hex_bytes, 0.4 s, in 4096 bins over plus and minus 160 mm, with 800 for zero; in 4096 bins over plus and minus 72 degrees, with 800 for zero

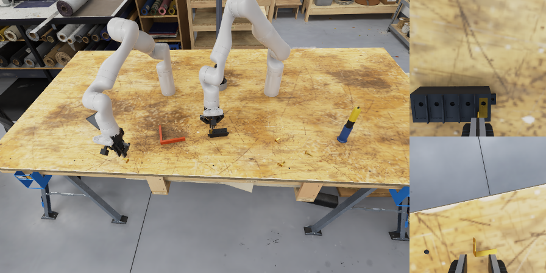R -447 883 750, 0 100 0, -96 0 29, 22. L -10 893 927, -2 100 6, -100 -1 -9, 0. Camera 965, -4 73 69, 100 5 0

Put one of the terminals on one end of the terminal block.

800800800800800800BE07EF80980980783E7FDFFF
